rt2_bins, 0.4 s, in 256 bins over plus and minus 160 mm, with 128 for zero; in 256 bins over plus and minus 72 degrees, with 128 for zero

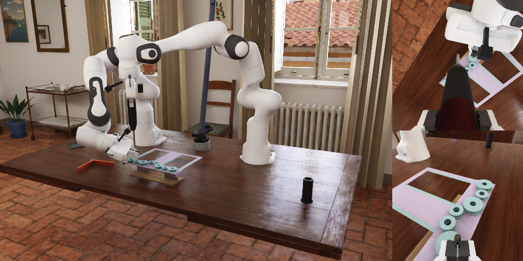R 545 -62 131, -42 85 -32, 90 43 -3, 2. L 591 -35 377, 0 1 -100, -79 -61 -1, 37. Camera 1797 916 669, -85 -45 -27, -46 89 -1

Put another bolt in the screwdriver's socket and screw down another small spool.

0 157 143 133 137 130 92 255 128 128 127 128 128 128 168
